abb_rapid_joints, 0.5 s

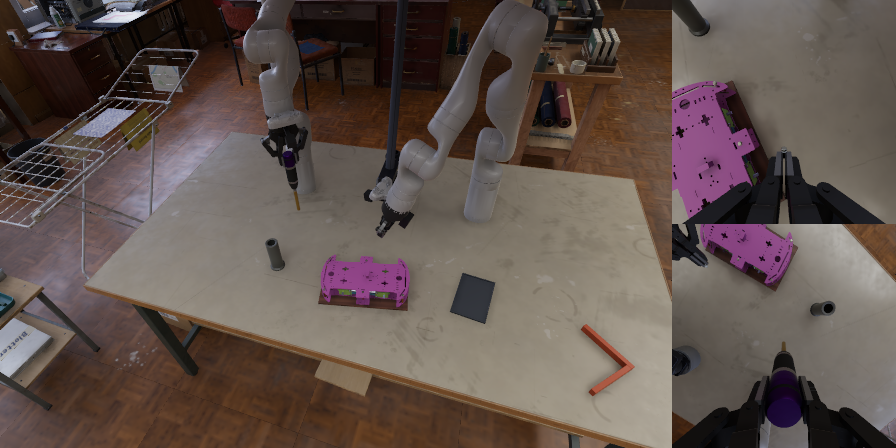R joints -23 -4 -40 105 -3 78 23, 317 -228 1091, 0 0 -100, 64 -77 0, 31. L joints 10 26 -25 119 -16 33 87, 344 60 888, -10 -32 -94, -96 27 1, 2. Camera 1136 250 1712, -66 -28 -69, -32 94 -8
T_ROB_R: MoveAbsJ [-23.1,-4.3,-40.4,105.2,-2.8,78.1,23.4], vmax, fine, tool0;
T_ROB_R: g_MoveTo 31.2;
T_ROB_L: MoveAbsJ [9.7,26.2,-24.7,119.0,-15.8,32.6,86.7], vmax, fine, tool0;
T_ROB_L: g_MoveTo 2.0;

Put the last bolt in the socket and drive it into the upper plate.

T_ROB_R: MoveAbsJ [-23.0,-4.2,-40.5,105.0,-2.6,78.3,23.2], vmax, fine, tool0;
T_ROB_R: g_MoveTo 14.7;
T_ROB_L: MoveAbsJ [-10.2,44.6,-41.7,108.6,-21.1,39.9,110.3], vmax, fine, tool0;
T_ROB_L: g_MoveTo 0.0;
